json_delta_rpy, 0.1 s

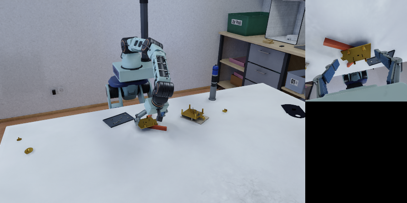R 561 -68 41, -56 -7 -82, 10 -99 1, 126. Base. Camera 1588 -421 663, -85 31 -43, 35 94 -1

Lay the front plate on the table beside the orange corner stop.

{"arm": {"position": {"x": -2.9, "y": -0.2, "z": -3.5}}}
